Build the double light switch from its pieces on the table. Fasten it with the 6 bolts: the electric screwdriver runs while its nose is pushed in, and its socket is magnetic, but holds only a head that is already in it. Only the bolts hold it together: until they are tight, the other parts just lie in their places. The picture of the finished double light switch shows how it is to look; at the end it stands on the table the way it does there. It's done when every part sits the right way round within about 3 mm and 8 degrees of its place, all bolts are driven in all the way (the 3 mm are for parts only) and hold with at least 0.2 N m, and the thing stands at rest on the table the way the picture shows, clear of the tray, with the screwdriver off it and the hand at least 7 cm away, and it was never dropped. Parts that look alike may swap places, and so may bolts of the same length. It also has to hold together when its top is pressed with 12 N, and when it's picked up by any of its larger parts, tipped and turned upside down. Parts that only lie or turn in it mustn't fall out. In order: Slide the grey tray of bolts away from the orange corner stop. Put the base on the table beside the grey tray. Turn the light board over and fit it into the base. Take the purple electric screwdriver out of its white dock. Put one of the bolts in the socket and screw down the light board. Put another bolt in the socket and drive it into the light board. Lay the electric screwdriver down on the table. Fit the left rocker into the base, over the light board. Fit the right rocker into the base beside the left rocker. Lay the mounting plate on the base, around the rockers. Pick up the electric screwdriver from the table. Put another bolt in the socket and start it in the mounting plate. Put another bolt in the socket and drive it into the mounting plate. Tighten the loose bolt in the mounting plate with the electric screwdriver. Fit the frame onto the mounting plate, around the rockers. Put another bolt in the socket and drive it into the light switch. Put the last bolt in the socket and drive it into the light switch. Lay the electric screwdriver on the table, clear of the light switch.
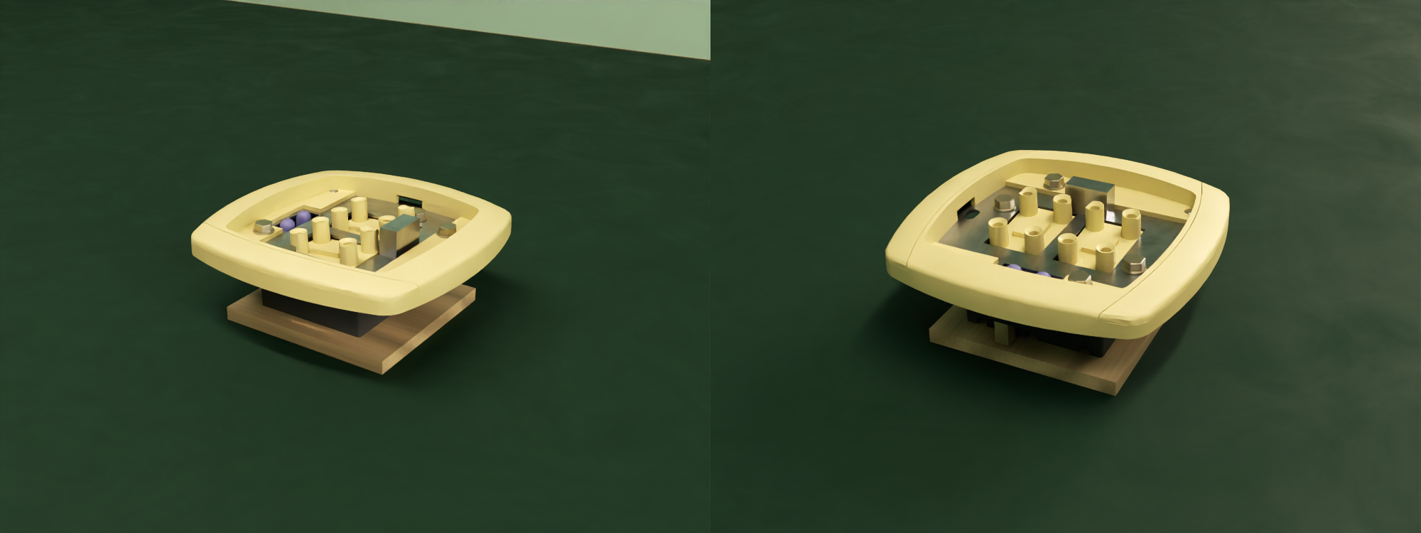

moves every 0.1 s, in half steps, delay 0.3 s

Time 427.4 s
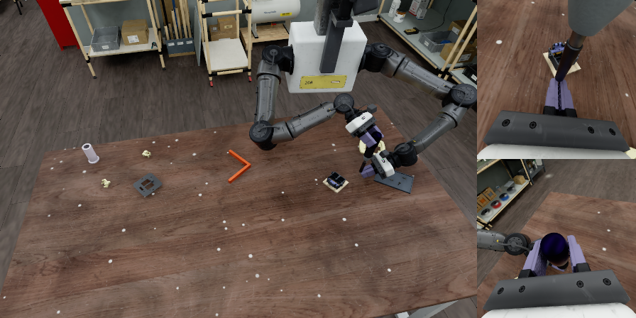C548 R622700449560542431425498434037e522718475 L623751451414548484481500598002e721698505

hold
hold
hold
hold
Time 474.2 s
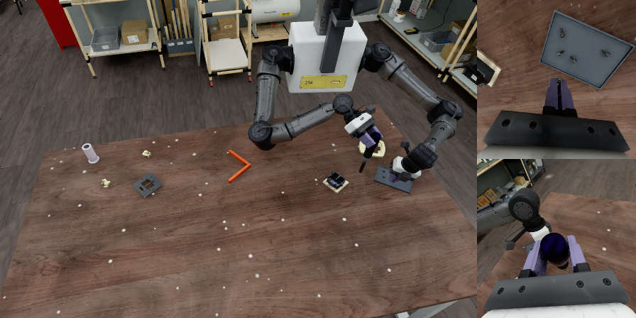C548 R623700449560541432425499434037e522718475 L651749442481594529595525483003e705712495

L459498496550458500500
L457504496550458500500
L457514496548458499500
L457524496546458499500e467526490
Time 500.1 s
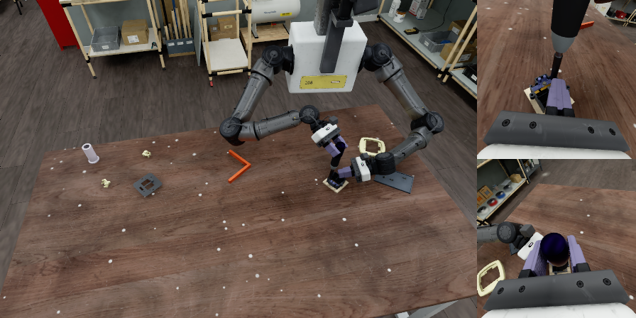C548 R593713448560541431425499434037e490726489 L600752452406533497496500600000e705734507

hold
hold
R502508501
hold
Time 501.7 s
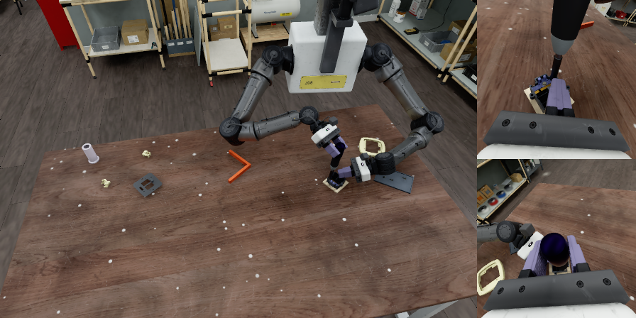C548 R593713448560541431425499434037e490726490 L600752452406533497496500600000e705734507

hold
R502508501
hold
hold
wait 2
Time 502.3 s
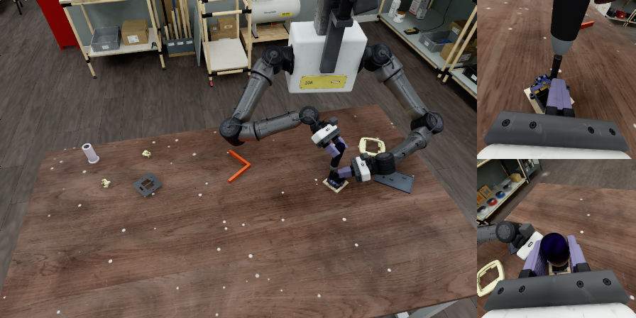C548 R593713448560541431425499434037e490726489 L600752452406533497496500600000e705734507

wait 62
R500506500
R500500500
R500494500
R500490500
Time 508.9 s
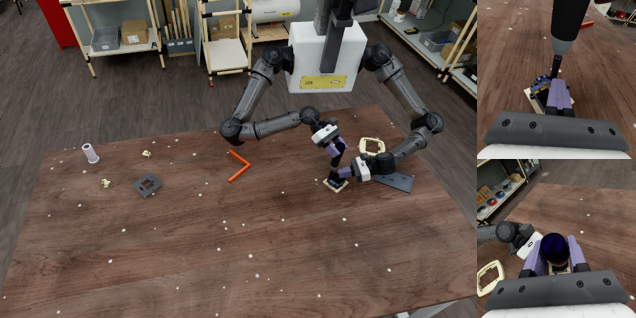C548 R593713448560541431425499434037e490726489 L600752452406533497496500600000e705734507

R499488502
R499482502
R500484500
R500486500
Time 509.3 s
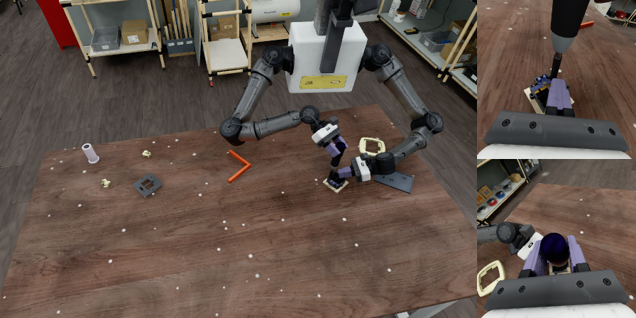C548 R593712448560541431425499434037e490725488 L600752452406533496496500600000e705734507

R499486502
R499486502e503498497
R499486502 L501508502
R499486502 L501504502
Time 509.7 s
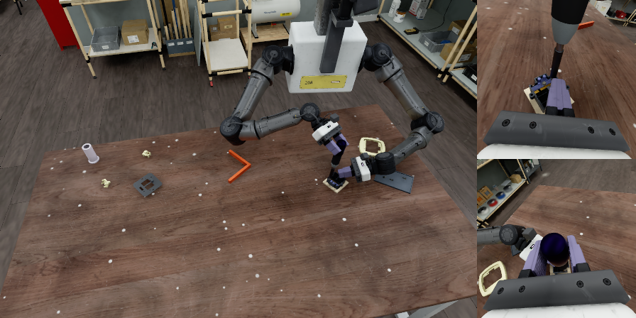C548 R593709448560541431425499434037e491723487 L600752452406533497496500600000e705734507

R495484503501500502500 L499498502
R488486505508500509500 L499492502
R477494508516500517500 L504482499
R463508514526500526500 L513472500
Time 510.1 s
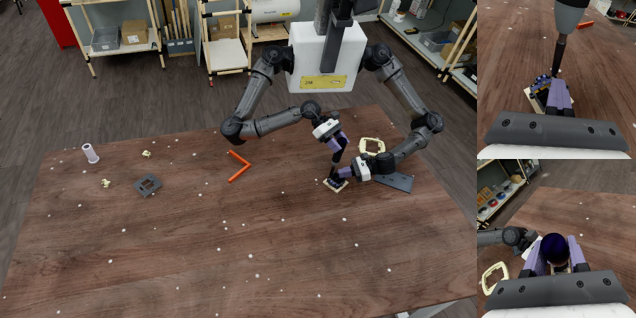C548 R593706449560542431425499434037e491721486 L600752452406533497496500600000e705733506

R449524518536500535500 L516468501
R441538524542502541500 L516472501
R436548527545502546500 L513480500
R433556530547502547500
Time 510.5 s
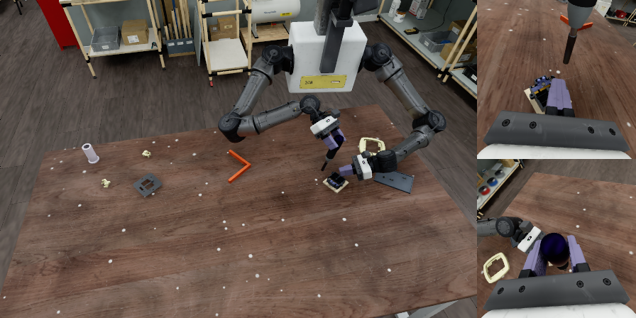C548 R587706451552560439425497434037e488712484 L602747453406534497496500600000e707730506

R435562531547502545500e496492501
R435570529548500543500e494490500
R440574528546500543500e485468500 Le501494496
R440576528545502540500e484454499
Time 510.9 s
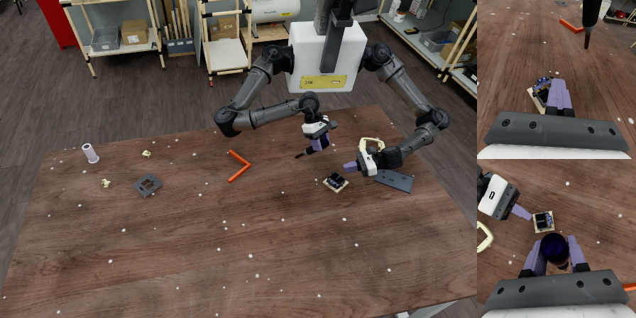C548 R573717457525590464426495433037e486706484 L604744453406534497496499600000e708729507

R442576527542502535500e489466501
R447580524539502530500e496488501
R456580523534502525500e502498499
R464578517527502520500
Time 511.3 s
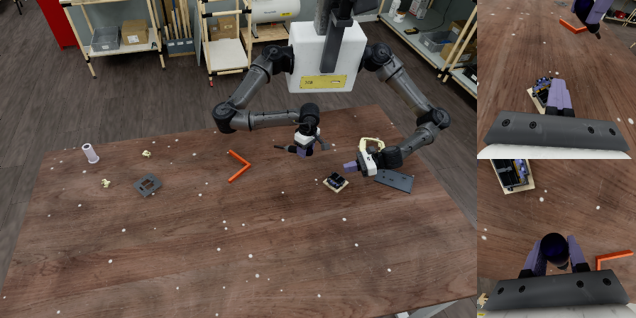C548 R560733463496600497427495432037e483699484 L604744453406534497496500600000e709728506

R472568511520502516500
R481558507516500511500
R491542504508500507500
R497528503
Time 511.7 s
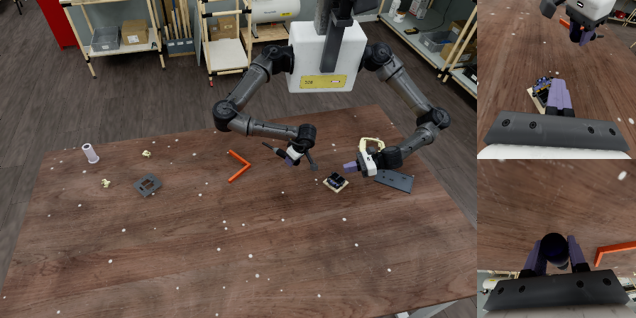C548 R551751467479596520426499432037e483703484 L604744453406534497496499600000e709728506

R500516500
R501508498
hold
hold
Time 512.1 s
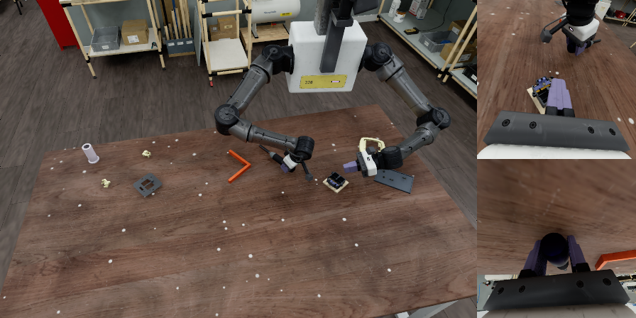C548 R550760468476594525426499433037e484706485 L604744453406534497496499600000e709728506

R500500500502500501515
hold
hold
hold
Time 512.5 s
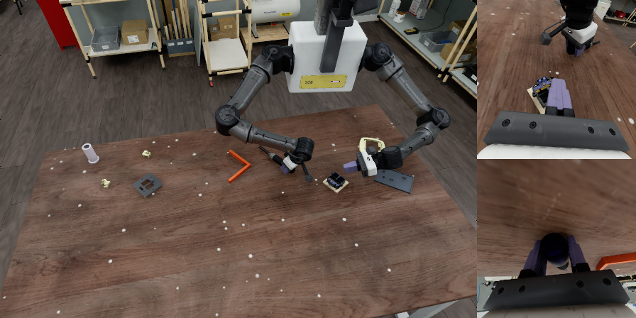C548 R550760468476594526426499433037e484706485 L604744453406534497496499600000e709728506

hold
hold
hold
hold
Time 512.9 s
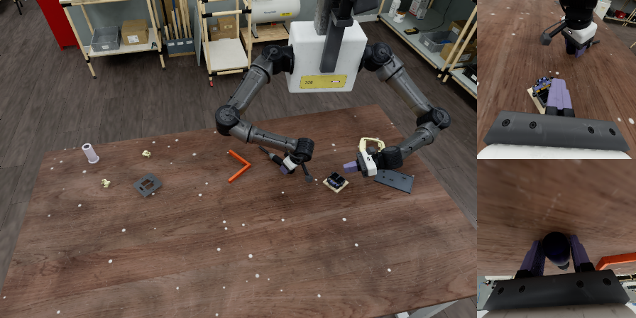C548 R550760468476593526426499433052e484706485 L604744453406534497496499600000e709728506

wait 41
L500498500
R500490500 L500488500
R500478500 L500478500
R500460500e496468493 L500464500
R501442498e497442489 L500452500
R501428498 L500444500
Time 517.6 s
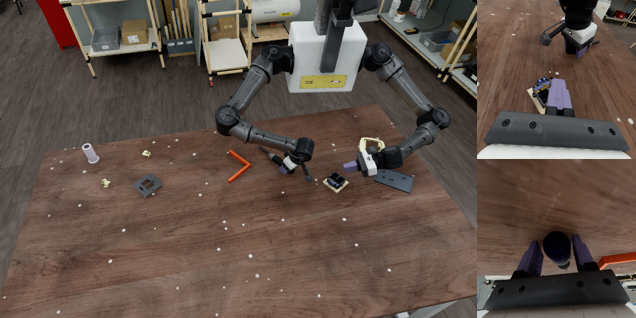C548 R550759468476593526426499433052e484705485 L604742453406534497496499600000e709727506

R501420498e495438494 L501444498
R499420502500500500500e497430495 L500458500
R500420500e499424498 L500468500
R500436500e501434498 L500482500e501494496
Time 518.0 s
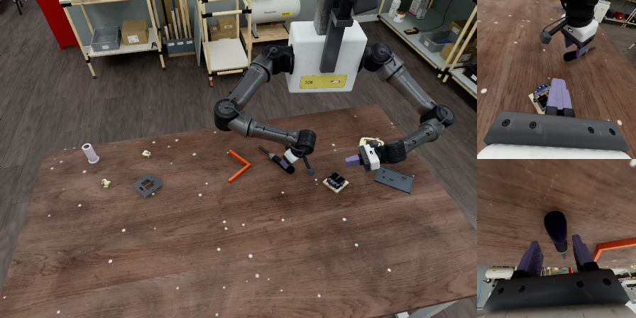C548 R550746467476593526426499433052e483693483 L604732453406534497496500600000e711721504

R500454500
R499474502
hold
hold
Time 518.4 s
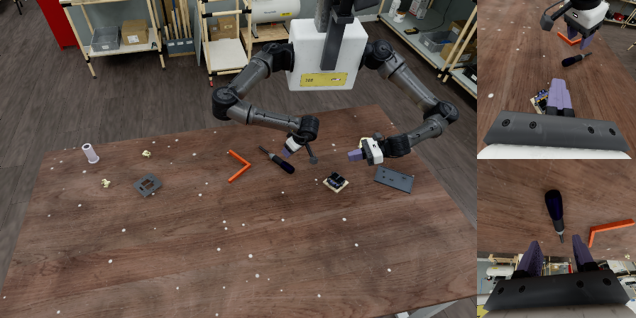C548 R550731467476594525426499432052e483680482 L604726452406534497496499600000e711719503

R500502500
hold
hold
B506501500
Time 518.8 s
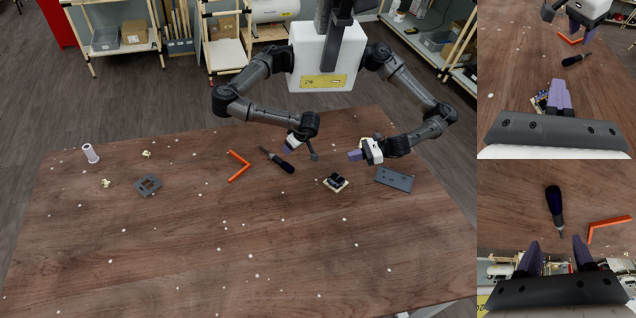C548 R550728468476594526426499432052e483679483 L604726453406534497496499600000e711719503

B518503500
B533506500
B545508500
B553509500
B554510500
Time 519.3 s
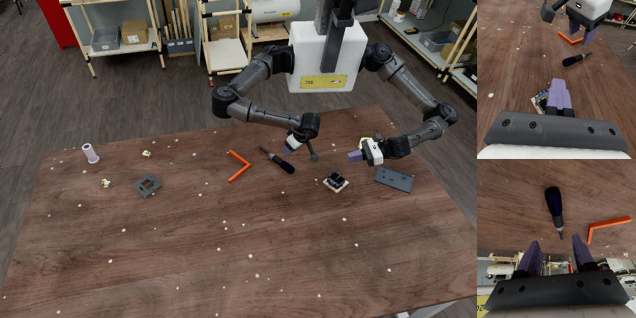C548 R550729464476593526426499432052e484679475 L605727449406534497496499600000e712719496

B550509500
B540507500
B526505500
hold
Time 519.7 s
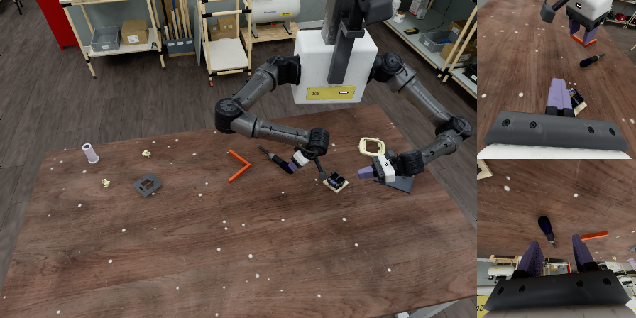C548 R555728440476594525426499433052e489679453 L610726425406534497496500600000e717719473

hold
hold
hold
hold
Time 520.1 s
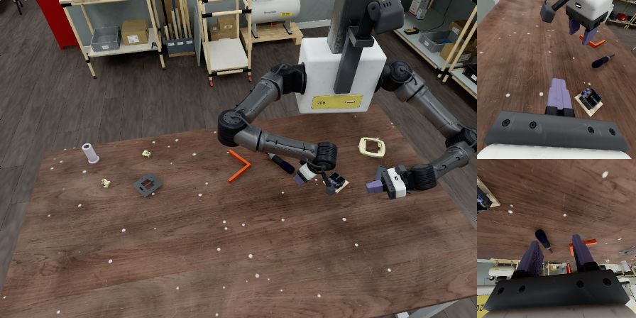C548 R558728430476594525426499433052e491679446 L612725415406534497496500600000e718719466

hold
hold
hold
hold
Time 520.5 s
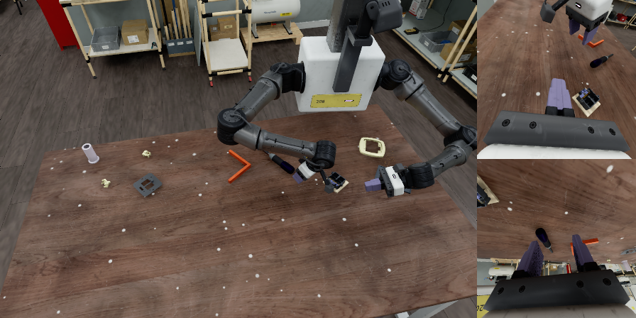C548 R557728431476594525426499432052e491679446 L612726416406534497496500600000e718719467

hold
hold
hold
hold
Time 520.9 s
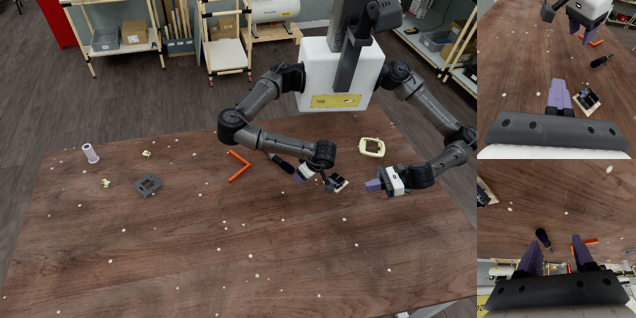C548 R557728431476594526426499432052e491679446 L612726416406534497496499600000e718719467

hold
Le508476494
Le514450487
Le514442487
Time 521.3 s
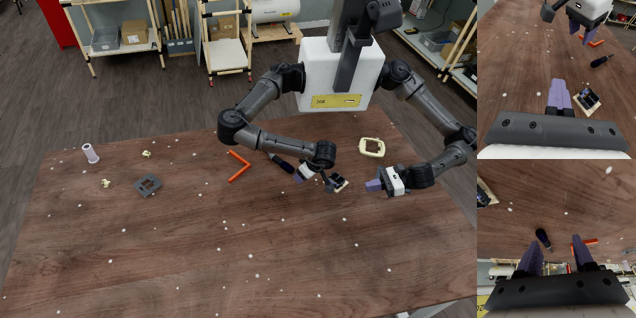C548 R557728431476594526426499432052e491679446 L612726416406534497496499600000e718719467

Le510444488
Le508446488
Le505448489
Le503450488
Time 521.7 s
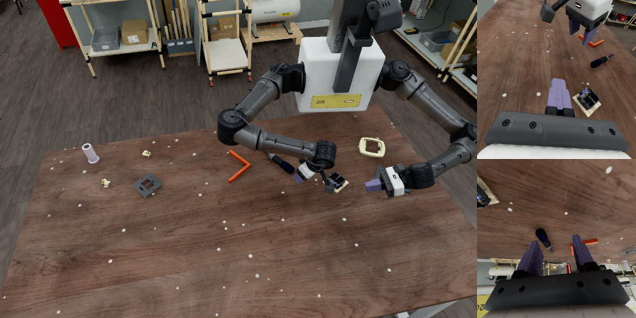C548 R557728431476594526426499432052e491679446 L612726416406534497496500600000e721708464

Le501452490
Le498462491
hold
hold
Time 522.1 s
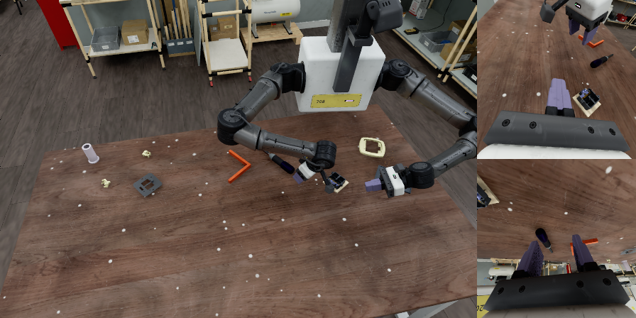C548 R557728431476594526426499432052e491680446 L612726416406534497496499600000e722697462

hold
hold
hold
hold
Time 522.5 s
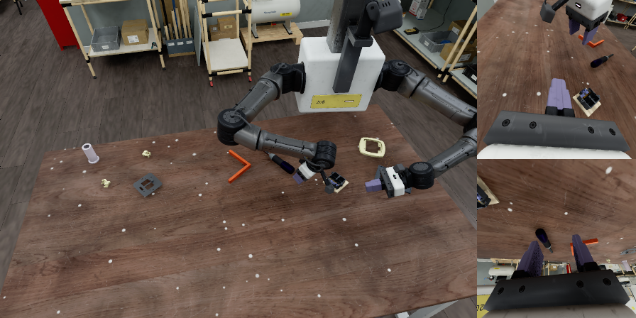C548 R557728431476594526426499432052e491680446 L612726416406534497496499600000e722694461

R500508500 L500508500
R500522500e500520500 L500522500
R500538500e500538500 L500538500
R499548502e500552500 L499550502
R499554502e500556500 L499554502e500554500
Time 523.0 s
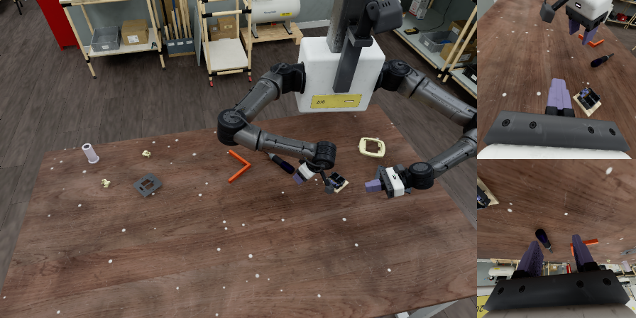C548 R557730431476594525426499433052e491681446 L612728416406534497496500600000e721696461

R500556500e500556500 L500556500e500556500
R501550498e500552500 L501550498e501552498
R500540500 L501540498
R500526500e500526500 L500526500
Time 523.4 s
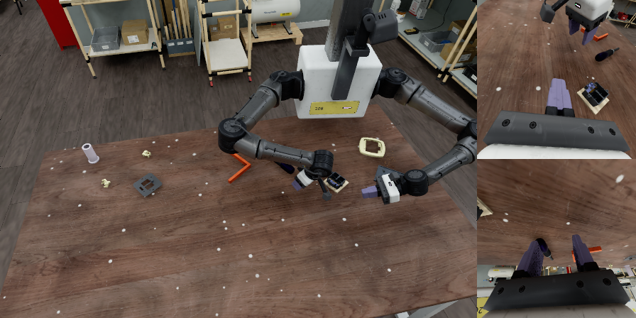C548 R557742431476594526426499432052e491693446 L612740417406534497496499600000e721708461

hold
hold
hold
hold
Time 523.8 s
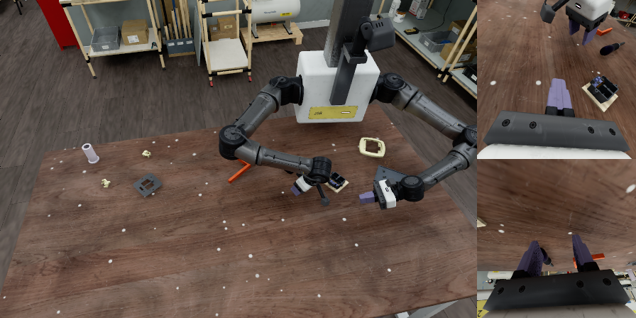C548 R557748431476593526426499432052e491700446 L612746416406534497496499600000e721714461

hold
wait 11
R496500501500502500497
R485500502498504501500
R468498503493506502507
